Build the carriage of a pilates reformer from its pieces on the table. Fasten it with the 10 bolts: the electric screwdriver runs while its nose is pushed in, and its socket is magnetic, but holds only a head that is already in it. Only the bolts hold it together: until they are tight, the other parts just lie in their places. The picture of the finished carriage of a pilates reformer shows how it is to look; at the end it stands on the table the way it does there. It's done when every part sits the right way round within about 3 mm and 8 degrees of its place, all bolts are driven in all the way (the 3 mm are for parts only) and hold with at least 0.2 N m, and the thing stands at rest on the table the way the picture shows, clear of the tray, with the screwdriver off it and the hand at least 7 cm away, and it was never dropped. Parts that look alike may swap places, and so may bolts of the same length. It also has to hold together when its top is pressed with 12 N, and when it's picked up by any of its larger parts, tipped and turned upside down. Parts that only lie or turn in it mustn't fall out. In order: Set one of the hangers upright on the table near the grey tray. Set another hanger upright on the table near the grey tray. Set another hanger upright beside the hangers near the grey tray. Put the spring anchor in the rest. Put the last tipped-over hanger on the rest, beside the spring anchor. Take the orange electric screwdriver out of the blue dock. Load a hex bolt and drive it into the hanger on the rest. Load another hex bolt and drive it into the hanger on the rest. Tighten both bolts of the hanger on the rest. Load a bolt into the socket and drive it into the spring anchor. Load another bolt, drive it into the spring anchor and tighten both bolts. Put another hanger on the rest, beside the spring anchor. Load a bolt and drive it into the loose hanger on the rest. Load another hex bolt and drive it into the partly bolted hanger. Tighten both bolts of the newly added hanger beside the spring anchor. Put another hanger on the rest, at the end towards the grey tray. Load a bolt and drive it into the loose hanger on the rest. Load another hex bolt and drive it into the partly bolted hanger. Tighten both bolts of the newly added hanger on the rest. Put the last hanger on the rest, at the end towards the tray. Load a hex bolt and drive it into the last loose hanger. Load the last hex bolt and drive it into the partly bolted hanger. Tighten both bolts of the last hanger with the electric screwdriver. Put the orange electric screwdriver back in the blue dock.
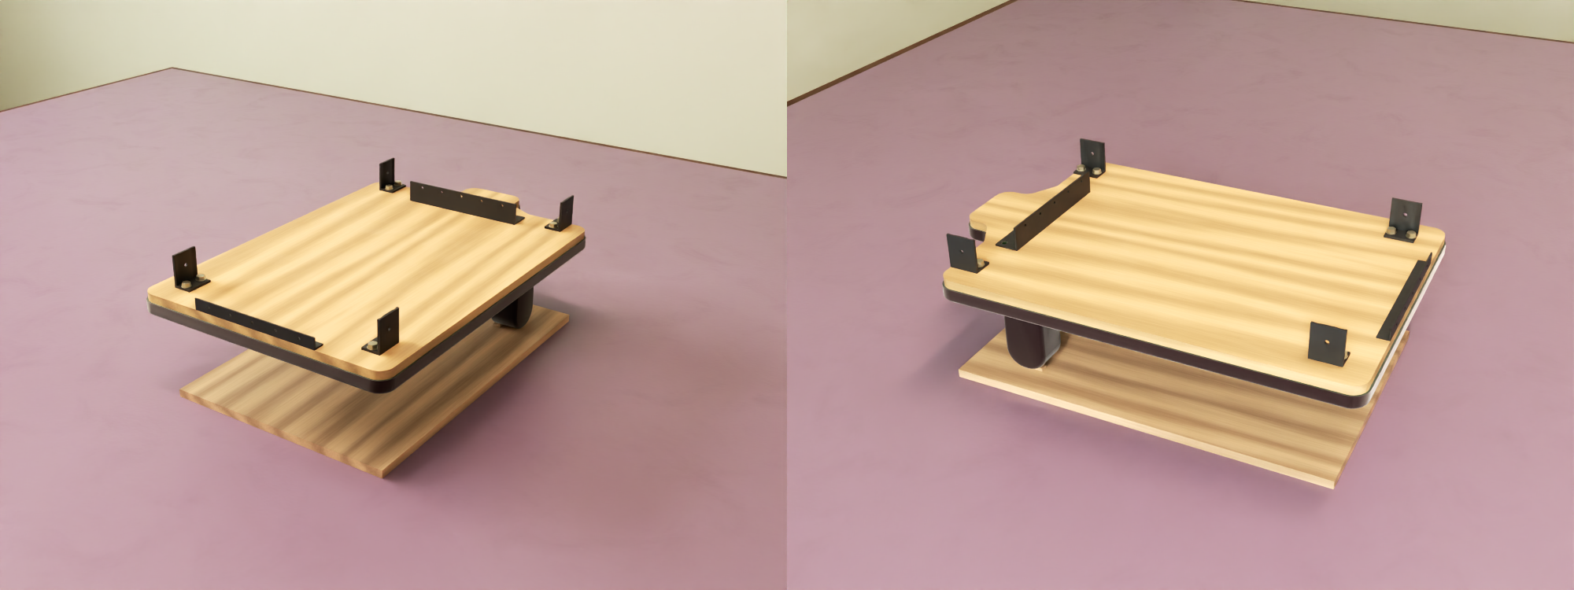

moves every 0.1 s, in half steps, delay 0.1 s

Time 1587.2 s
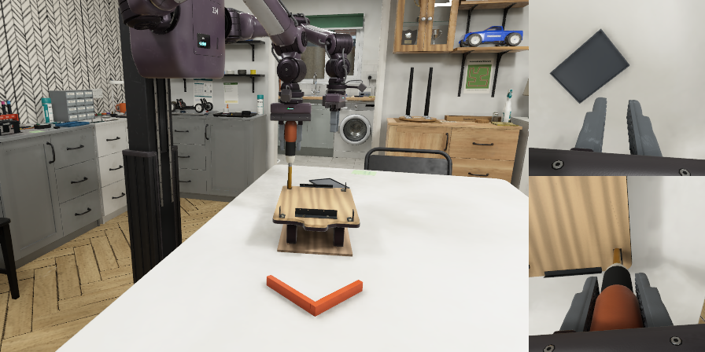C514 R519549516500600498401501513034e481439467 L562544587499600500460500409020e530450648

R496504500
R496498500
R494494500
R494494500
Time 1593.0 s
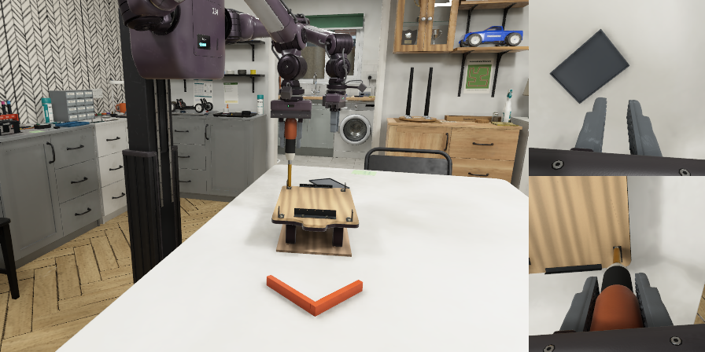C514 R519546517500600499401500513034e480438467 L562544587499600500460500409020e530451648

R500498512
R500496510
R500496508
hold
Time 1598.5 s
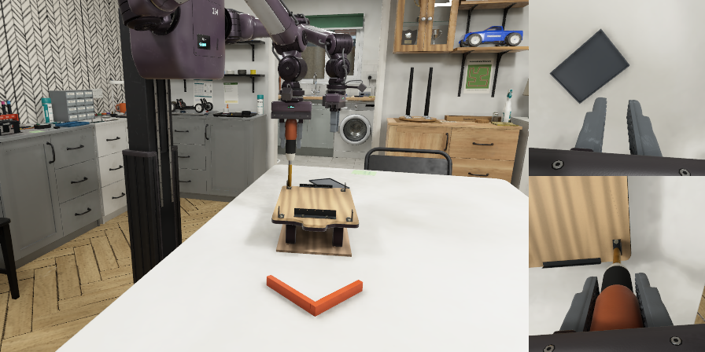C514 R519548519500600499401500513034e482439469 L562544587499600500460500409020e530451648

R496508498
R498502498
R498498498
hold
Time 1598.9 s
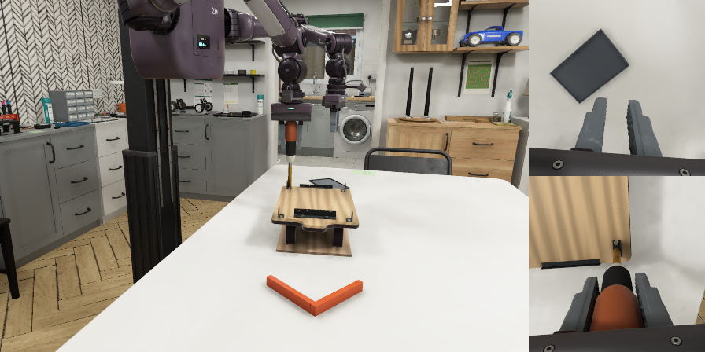C514 R519548519499600499401500513034e482440469 L562544587499600500460500409020e530451648

R496496498
hold
hold
hold
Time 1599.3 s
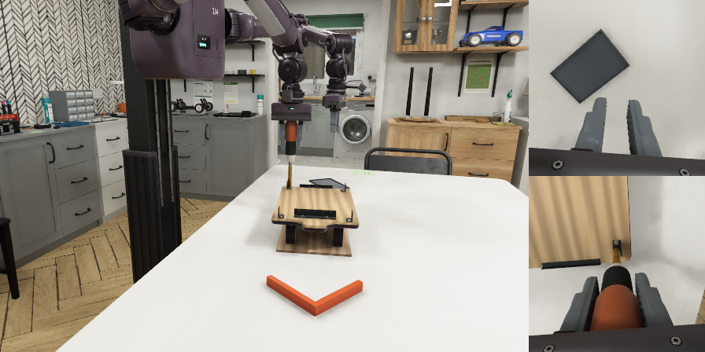C514 R519548519500600500401500513034e482440468 L562544587499600500460500409020e530451648

hold
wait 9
R496510498
R496520498
R496514500
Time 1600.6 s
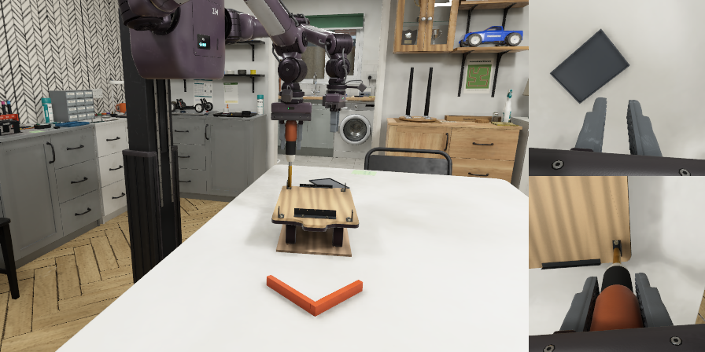C514 R519549519500600500401500513034e482440468 L562544587499600500460500409020e530451648

R496502500
R496494500e502494504
R496492500
R496492500
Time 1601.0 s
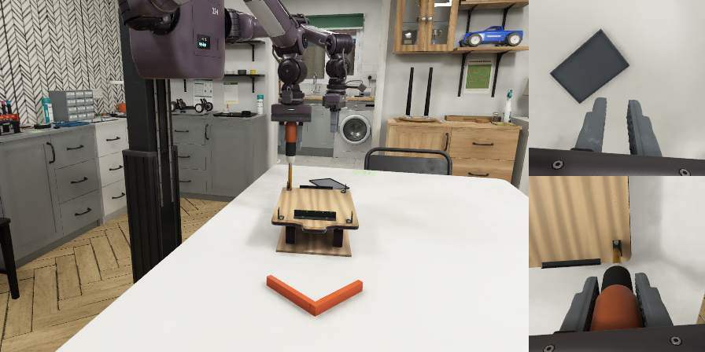C514 R519549519500600499401500513034e482440468 L562544587499600500460500409020e530451648

R496492500
hold
R496494500
hold
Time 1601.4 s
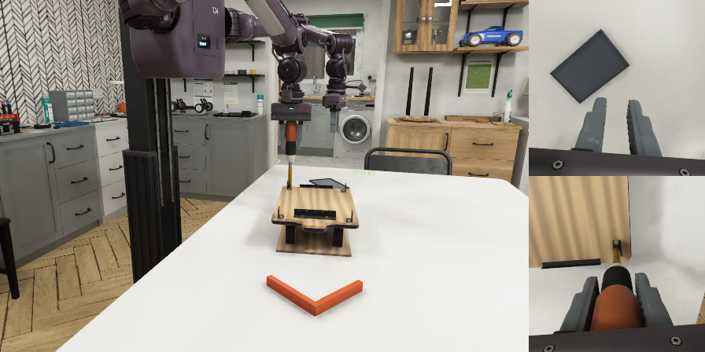C514 R519548519500600499401500513034e482439468 L562544587499600500460500409020e530450648

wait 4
R496504500
R496518500
R496518500
R496508500
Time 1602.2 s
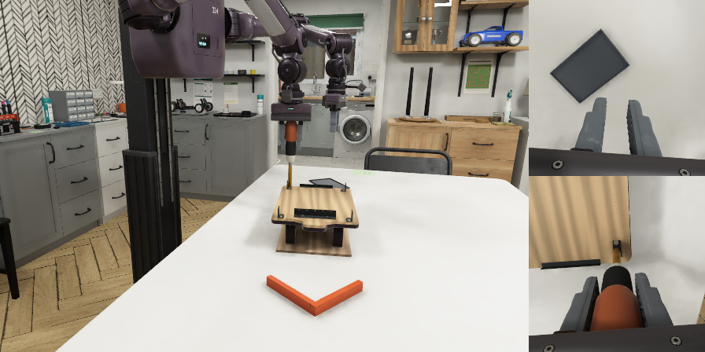C514 R519549519500600499401500513034e482440469 L562544587499600500460500409020e530450648

R496502500
R496494500
R496492500
R494492500
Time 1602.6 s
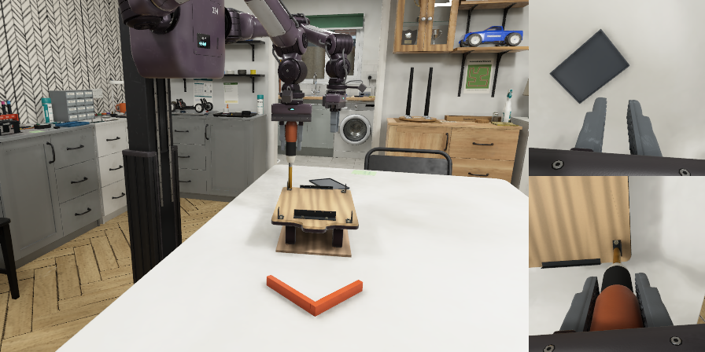C514 R519549519500600499401500513034e482439469 L562545587499600500460500409020e530450648

hold
R496494502
hold
hold
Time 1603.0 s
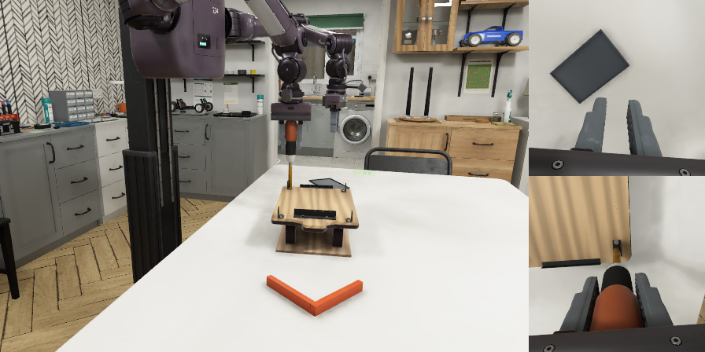C514 R519548519500600499401500513034e482439469 L562544587499600500460500409020e530450648

hold
hold
R496496500
hold
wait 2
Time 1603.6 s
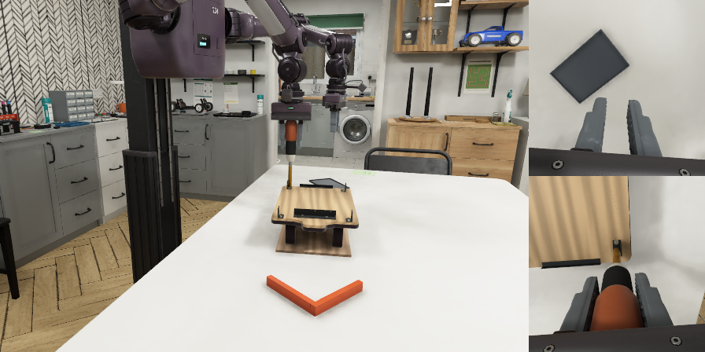C514 R519548519500600499401500513034e482439469 L562544587499600500460500409020e530450648

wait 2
R496494500
R496492500502494500500
R496490500502480500500
R496490500
R496490498500510500500
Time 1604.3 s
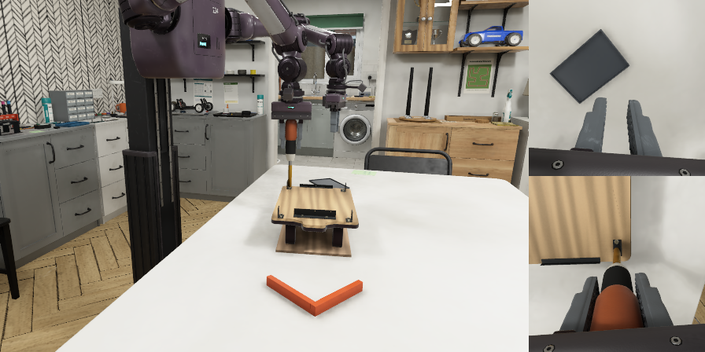C514 R519547519500600499400500506034e482438469 L562544587499600500460500409020e530450648

R496492498500520500500
R498494498
R498494500
hold
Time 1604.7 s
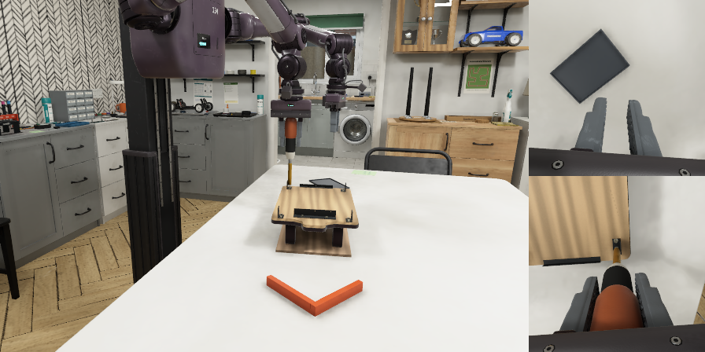C514 R519546519500600499401500513034e481438468 L562544587499600500460500409020e530450648

hold
hold
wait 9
R496494500
R496488500
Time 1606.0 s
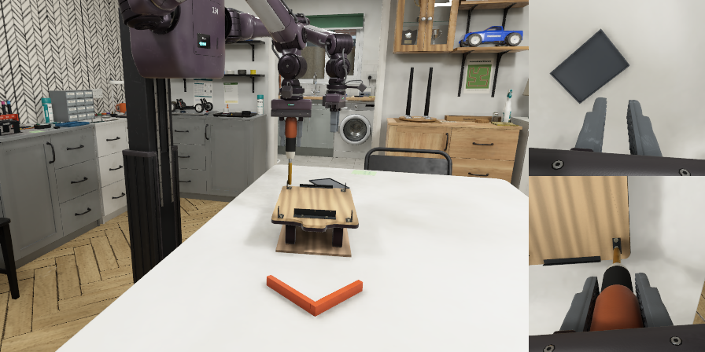C514 R519546519500600499401500513034e481438468 L562544587499600500460500409020e530450648

R498484498e500488504
R498482498
R498480500
R500478500
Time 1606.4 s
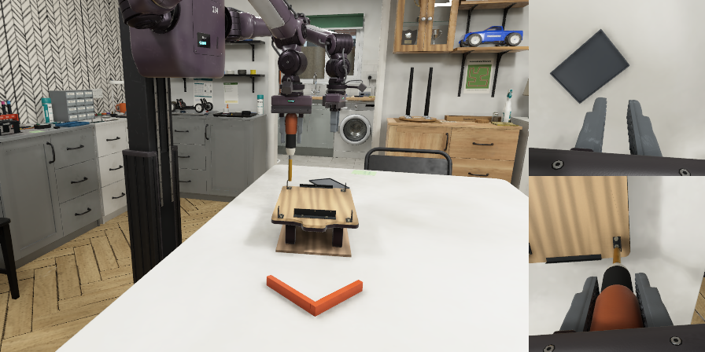C514 R519542519500600499401500513034e481436468 L562544587499600500460500409020e530450648

R506480500
R512482500
R514486502
R514490502
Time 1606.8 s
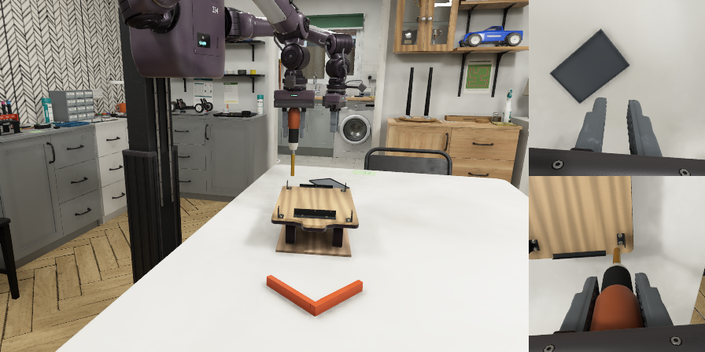C514 R522539519500600499401500513034e481434468 L562544587499600500460500409020e530450648

R508494502
hold
hold
hold
hold
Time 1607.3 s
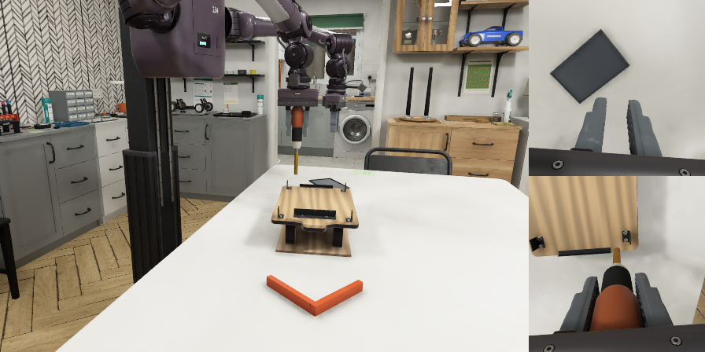C514 R523539520500600499401500513034e481434469 L562544587499600500460500409020e530450648

hold
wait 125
R496492498
R496482498
R496468498
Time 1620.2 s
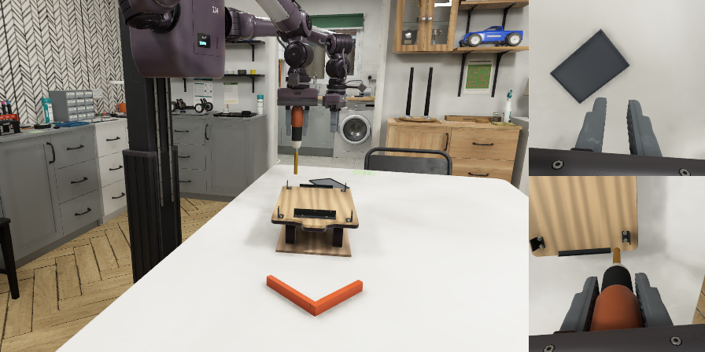C514 R523538520500600499401500513034e481434469 L562544587499600500460500409020e530450648

R496450498
R496436498
R498430500e484462504
R496438500
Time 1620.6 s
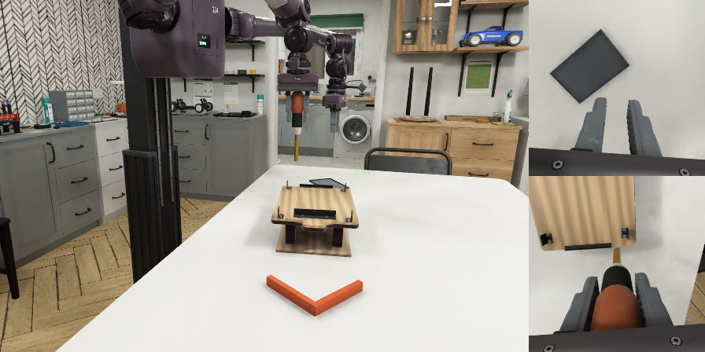C514 R523527520500600499401500513034e479429468 L562544587499600500460500409020e530450648

R496454498
R496472498
hold
R498496498
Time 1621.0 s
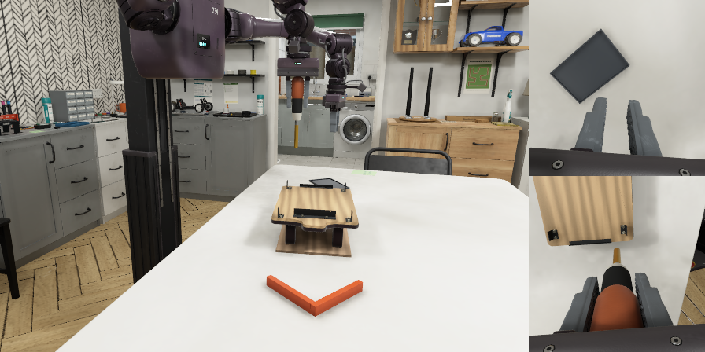C514 R523518520500600500401500513034e476423468 L562544587499600500460500409020e530451648

hold
hold
hold
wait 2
B500496499
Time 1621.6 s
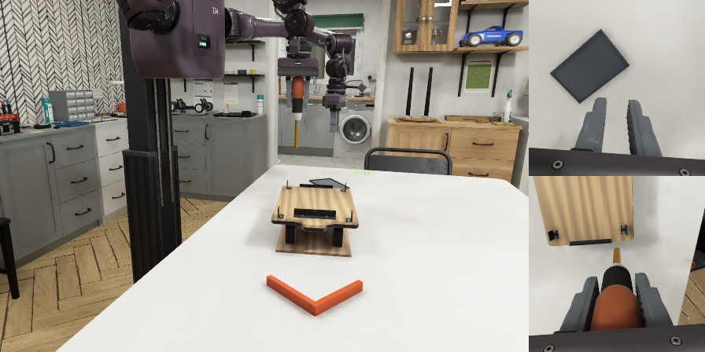C514 R523518520500600499401500513034e476423468 L562544587499600500460500409020e530451648

B501487498
B502477496
B503469494
B503461491
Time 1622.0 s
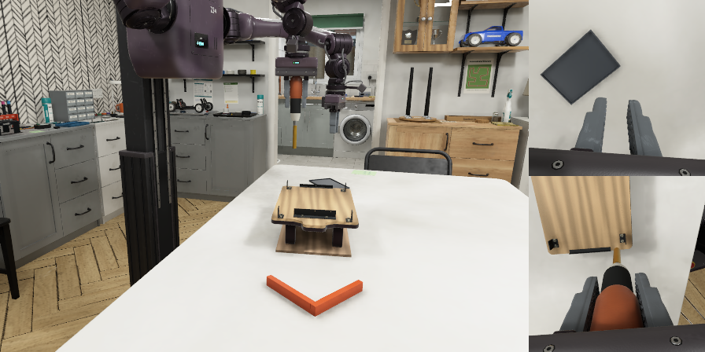C514 R520518511500600499401500514034e471423459 L560545577499600500459499409020e528450638

B503453490
B503447489
B504442489
B504438488
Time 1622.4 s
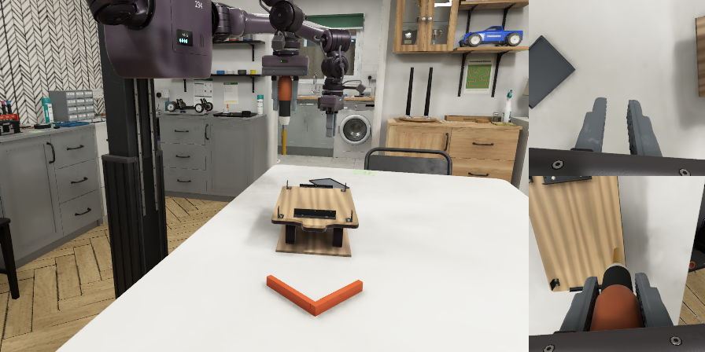C514 R512518489500600499401500517034e463423442 L553544555499600500456500410020e525450621

B504435487
B505434486
B505433486
B504433487
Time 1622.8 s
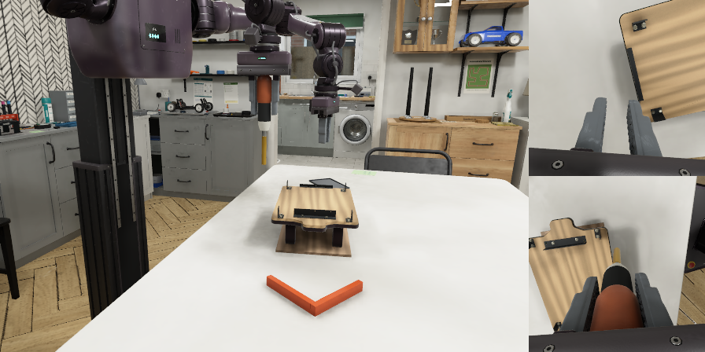C514 R497518454500600500402500521034e445423407 L541544518499600500452500412020e515450582

B504436487
B504440487
B504444488
B504449490
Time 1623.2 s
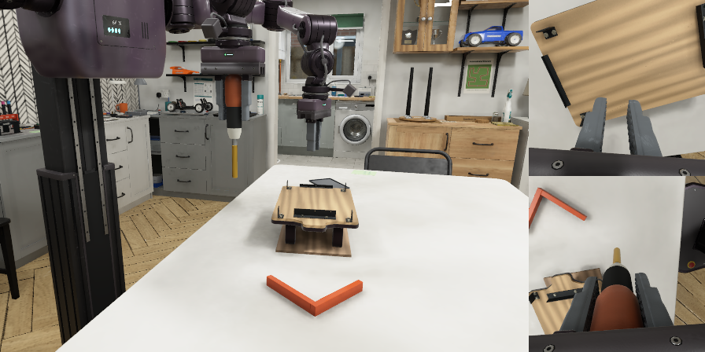C514 R484518429500600500403500525034e433423387 L531544491499600500449500414020e508451560

B503456492
B503464493
B502472494
B501481496
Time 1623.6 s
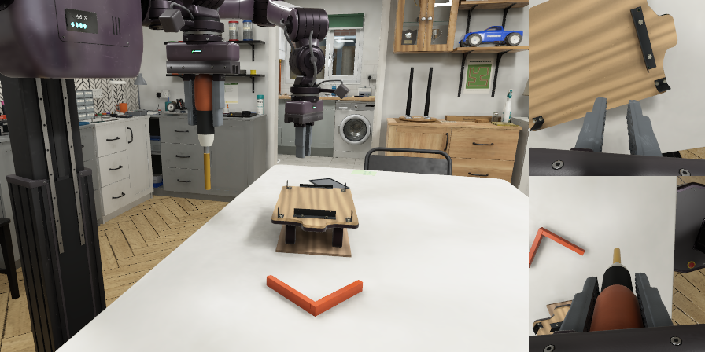C514 R474518410500600500404500527034e421423368 L523544471499600500447500415020e501451539

B501490498
hold
hold
hold
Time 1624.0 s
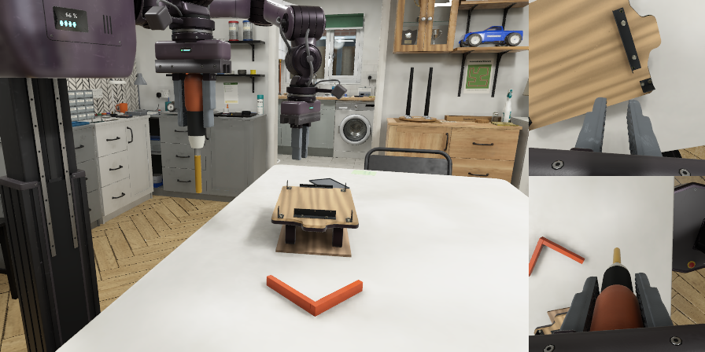C514 R473518407500600500404500527034e418423363 L521544468499600500446500416020e499451533

hold
hold
hold
hold
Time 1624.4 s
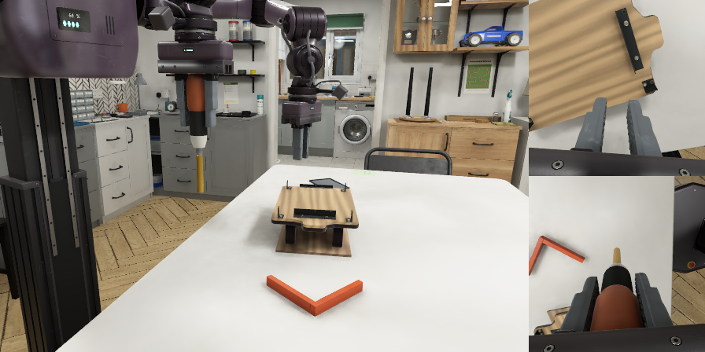C514 R473518407500600499404500527034e418423363 L521544467499600500446500416020e499451533

hold
hold
hold
hold
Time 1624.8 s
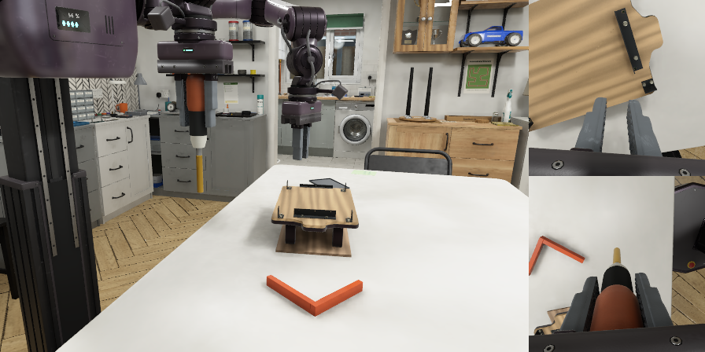C514 R473518407500600499404500527034e418423363 L522544468499600500446500416020e499451533

hold
hold
hold
hold
hold
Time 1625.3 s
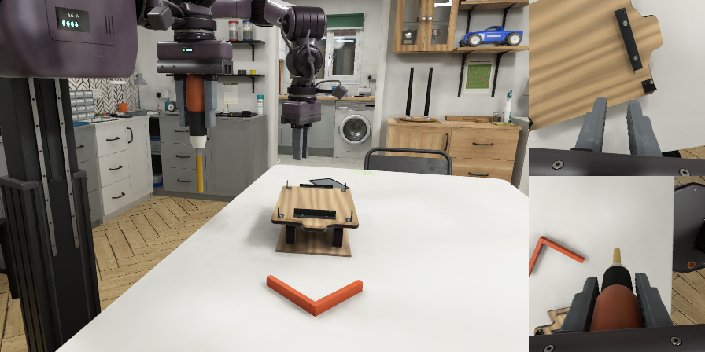C514 R473518407500600499404500527034e418423363 L521544468499600500446500416020e499451533

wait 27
R496496494
R496492484
R495490468500498500500
R493488448
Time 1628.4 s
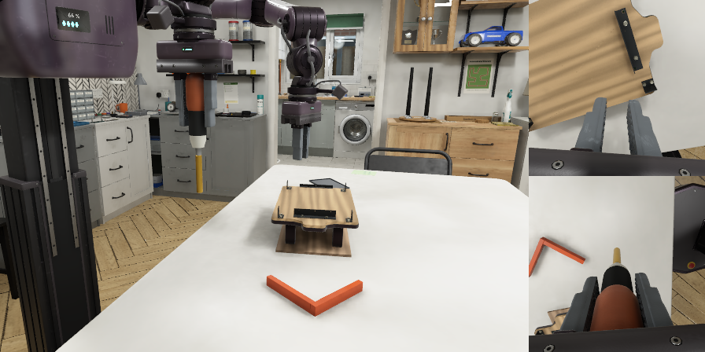C514 R473518405500600499404500527034e416423362 L521544468499600500446500416020e499451533

R493492430500496500500
R494498414
R494504408500496500500
R492508406500496500500e470502477
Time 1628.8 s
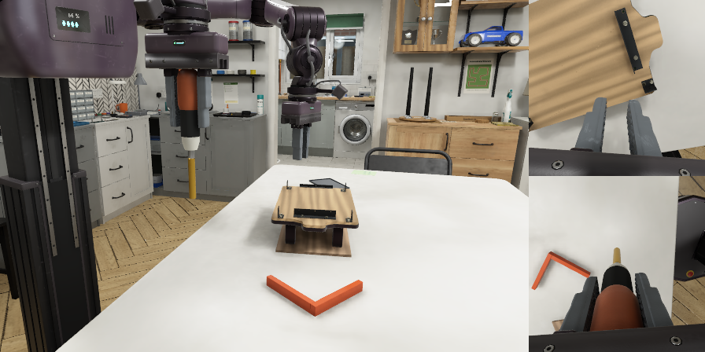C514 R472517388499600500403500525034e408423355 L521544468499600500446500416020e499451533

R490512408500496498500
R492514408498496498500
R494518406498496500500
R494520404500496500500
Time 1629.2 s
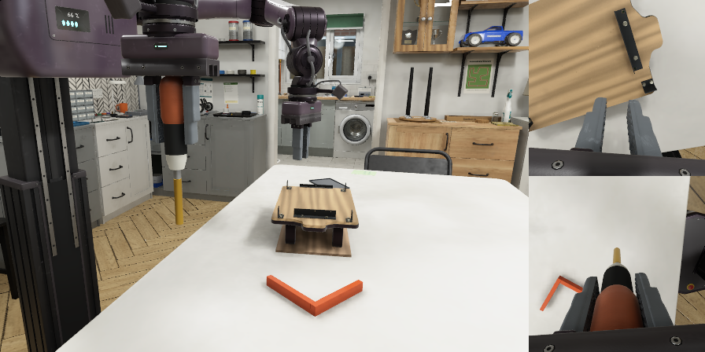C514 R471521368500600499402500521034e402425350 L521544468499600500446500416020e499450533

R494522406500496500500
R492522408500496500500e494530486
R492524410498496498500
R496526410498496498500e508534492
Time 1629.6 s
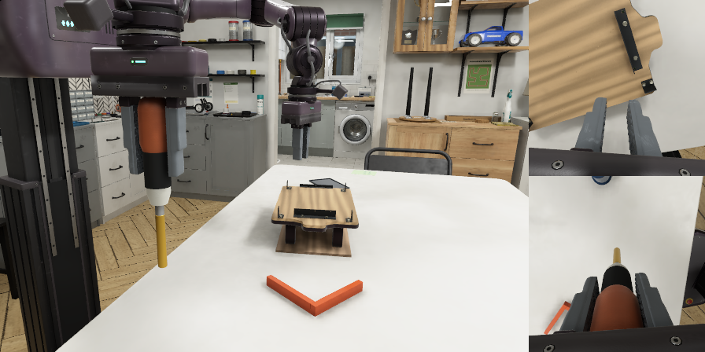C514 R470526347499600500402499518034e400431347 L521545467499600500446500416020e499451533

R498528412498496500500
R497532416500496500500e520546496
R495534424500496500500
R493532436
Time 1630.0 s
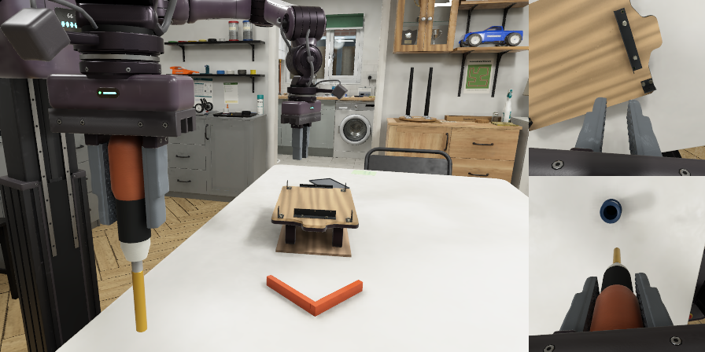C514 R470533330499600500401500515034e401437346 L521544467499600500446500416020e499451533

R495522454498498498500
R496514472498498498500e516526504
R496506488
R498500496
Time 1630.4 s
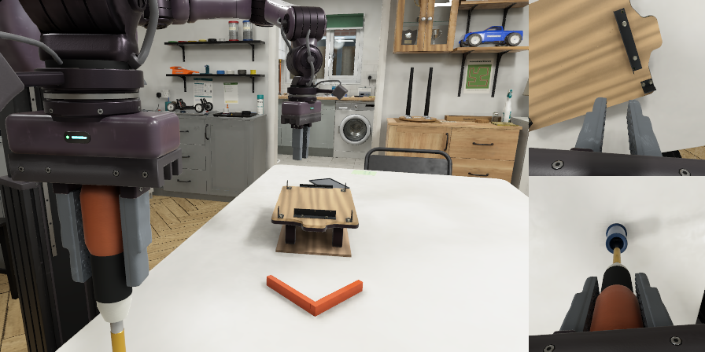C514 R470539318500600500401500514034e404443346 L521544467499600500446500416020e499451534

hold
hold
hold
R496496504500498500500
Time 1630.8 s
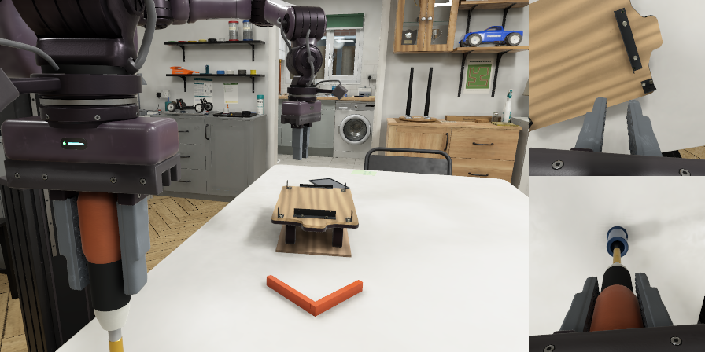C514 R470539318500600499401500514034e404443346 L521544467499600500446500416020e499451533

hold
hold
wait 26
R498498502
R498506502
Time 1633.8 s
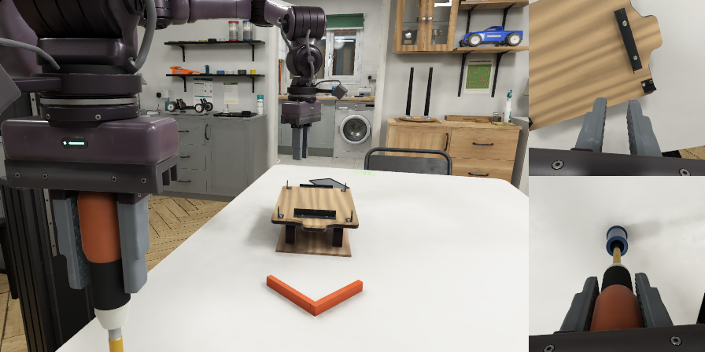C514 R470539318500600500401500513034e404443346 L521544467499600500446500416020e499451533

R496516502
R496532502
R498546502e518544506
R498556502
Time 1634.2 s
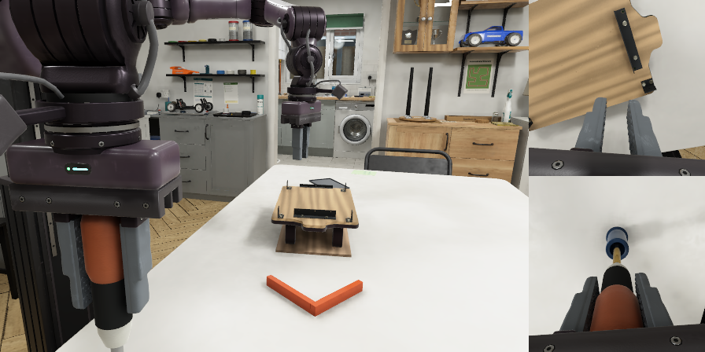C514 R470545318499600499401500513034e405446346 L521544467499600500446500416020e499451533

R496560502
R496556504
R498548504
R498538504
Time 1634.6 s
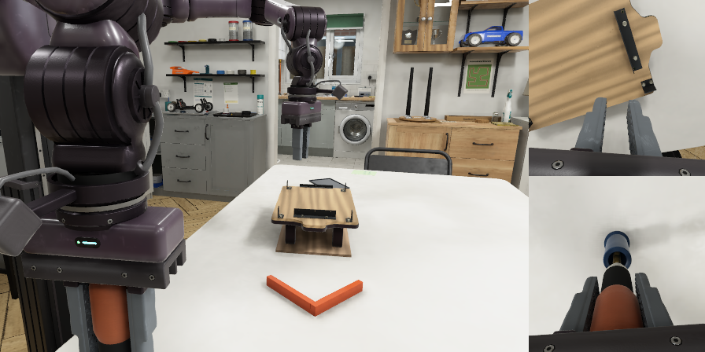C514 R470560318500600500401500513034e408457347 L521544467499600500446500416020e499450533

R496528502
R496522502
R496518502
R496512502
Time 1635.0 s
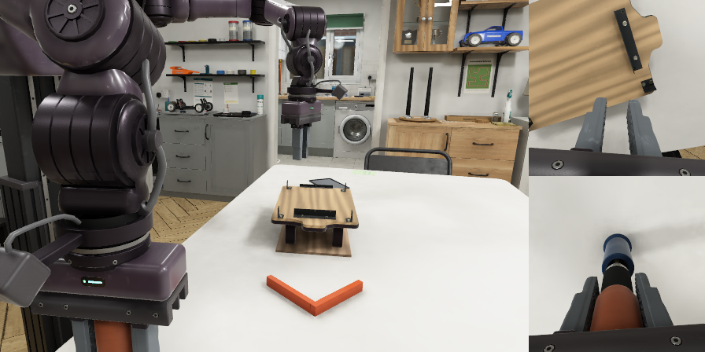C514 R470566318500600500401500513034e410461349 L521544467499600500446500416020e499450533

R496508502
R496504502
hold
R496498502
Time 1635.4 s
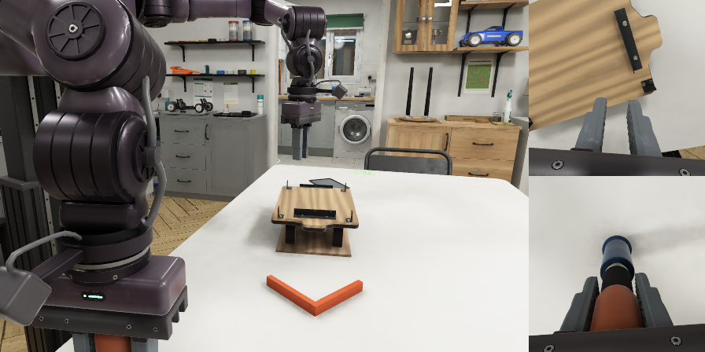C514 R470568318500600500401500513034e410462349 L521544467499600500446500416020e499450533

hold
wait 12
R498498502500500500528
hold
hold
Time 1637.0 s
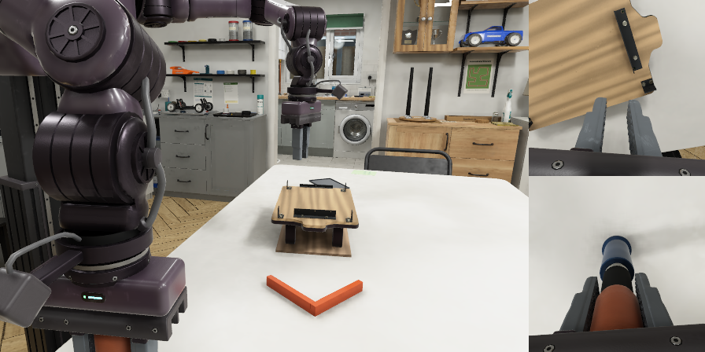C514 R470568318499600500401499513034e411462350 L521544467499600500446500416020e499450533

hold
hold
hold
R494496502
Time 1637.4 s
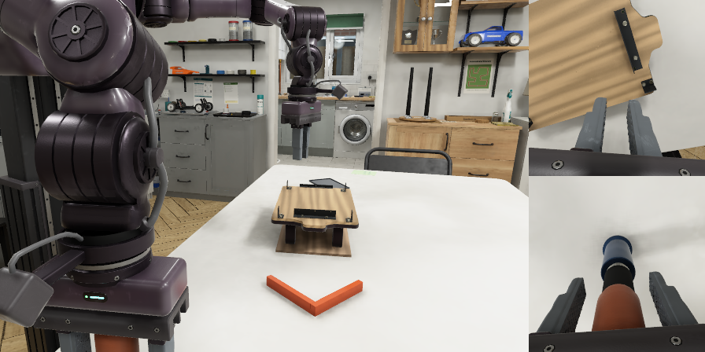C514 R470568318499600500401499513062e411462350 L521544467499600500446500416020e499450533

R494490502
R496478502
R498460502
R500442504
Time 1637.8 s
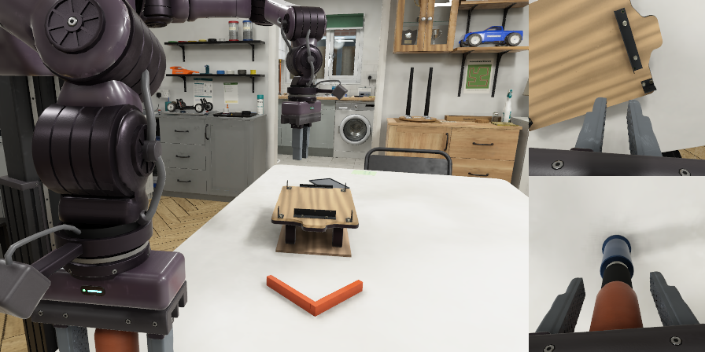C514 R470565318499600500401500513062e409459348 L521544467499600500446500416020e499450533

R498428504
R496418502
R496414502
R496420502
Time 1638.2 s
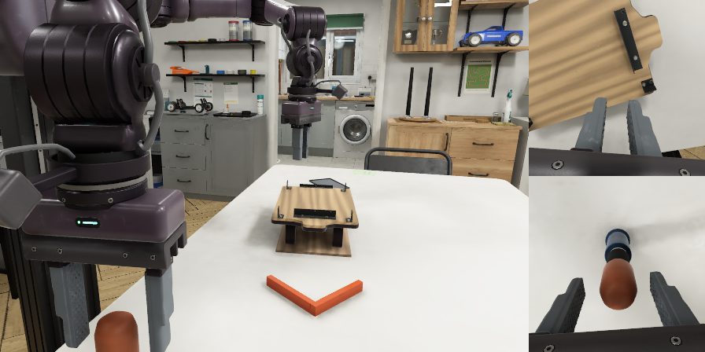C514 R470551318500600499401500513062e406452346 L521544467499600500446500416020e499450533

R496438502
R496460502
R496480502
hold
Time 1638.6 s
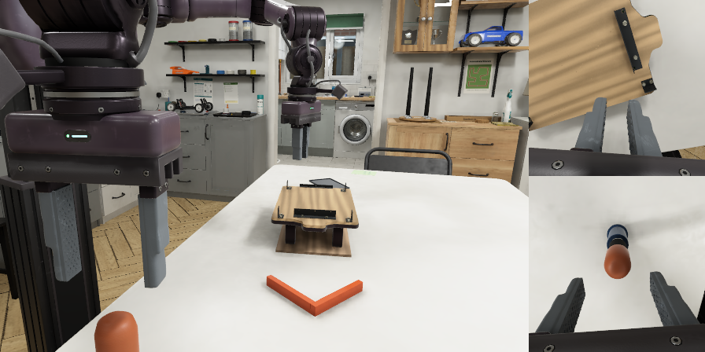C514 R470537318500600499401500513062e403445345 L521544467499600500446500416020e499450533

hold
hold
hold
hold
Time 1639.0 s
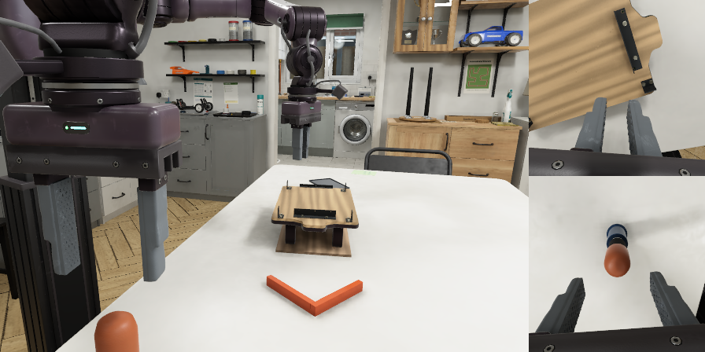C514 R470537318499600500401499513062e403445345 L521544467499600500446500416020e499450533

hold
hold
hold
hold
